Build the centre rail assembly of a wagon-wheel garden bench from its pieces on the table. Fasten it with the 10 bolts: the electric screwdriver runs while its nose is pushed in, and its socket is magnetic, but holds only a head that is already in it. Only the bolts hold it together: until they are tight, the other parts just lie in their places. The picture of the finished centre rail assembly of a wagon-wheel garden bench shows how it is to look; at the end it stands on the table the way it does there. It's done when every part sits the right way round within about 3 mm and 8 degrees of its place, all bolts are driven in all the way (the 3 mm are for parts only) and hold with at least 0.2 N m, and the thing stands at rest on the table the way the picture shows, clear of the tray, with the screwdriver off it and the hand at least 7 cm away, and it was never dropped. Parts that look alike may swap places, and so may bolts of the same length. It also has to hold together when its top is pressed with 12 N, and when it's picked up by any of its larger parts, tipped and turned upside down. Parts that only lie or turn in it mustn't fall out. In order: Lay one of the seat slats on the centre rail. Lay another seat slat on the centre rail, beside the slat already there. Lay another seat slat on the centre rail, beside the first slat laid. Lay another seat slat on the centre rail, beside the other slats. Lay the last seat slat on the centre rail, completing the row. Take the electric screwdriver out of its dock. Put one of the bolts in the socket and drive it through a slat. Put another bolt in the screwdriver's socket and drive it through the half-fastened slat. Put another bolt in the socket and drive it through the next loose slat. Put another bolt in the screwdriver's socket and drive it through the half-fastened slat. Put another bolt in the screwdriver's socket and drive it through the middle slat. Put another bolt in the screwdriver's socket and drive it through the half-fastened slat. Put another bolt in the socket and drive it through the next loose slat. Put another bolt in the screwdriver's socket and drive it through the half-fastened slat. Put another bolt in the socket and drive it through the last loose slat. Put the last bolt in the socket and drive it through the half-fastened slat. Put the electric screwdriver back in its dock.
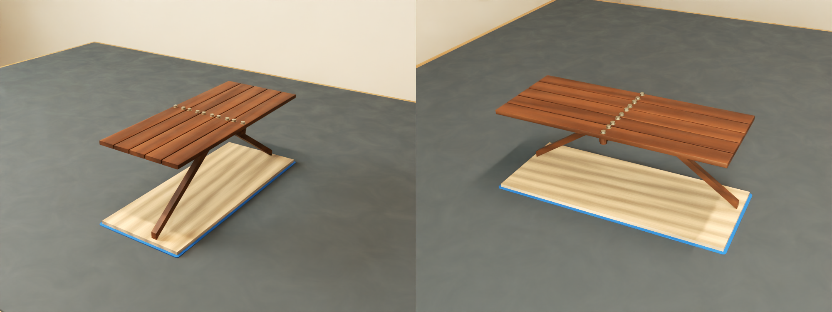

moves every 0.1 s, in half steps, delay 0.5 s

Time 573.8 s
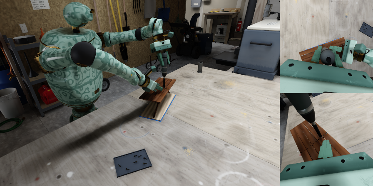C529 R528620468569559543553499415000e448544405 L534585475523591465416500446031e502555560

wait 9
L500498502
hold
hold
hold
hold
L500500500
hold
L500500498
L502498500
L501498504
L497498506
L493498503
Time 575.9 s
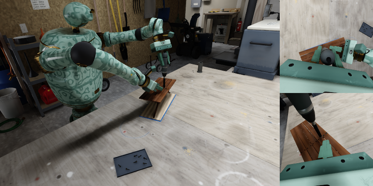C529 R528620468569559543553499415000e448544405 L535585475522591465416500446031e502555560

L494498499
L494498497
L499498496
L501498496
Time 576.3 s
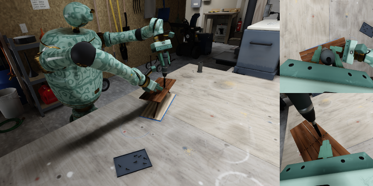C529 R528620468569559543553499415000e448544405 L535585475522591465416500446031e502555560

L502500500
L502500502
L499500504
L495500503
